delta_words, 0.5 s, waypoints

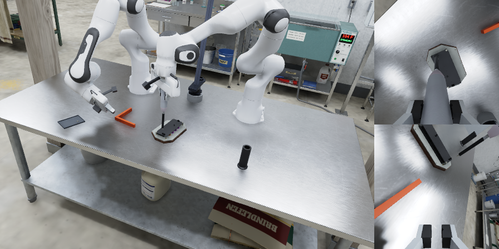R -318 747 1244, 82 48 -31, 13 -69 -71, 12. L -55 593 1154, -1 100 -1, -56 0 83, 32. Camera 842, 5 54 84, 100 -8 0

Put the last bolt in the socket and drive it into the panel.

R left 39 down 6 away 1 tipnear 20 ccw 19 tipleft 23 L right 18 down 22 near 8 tipaway 0 close 32
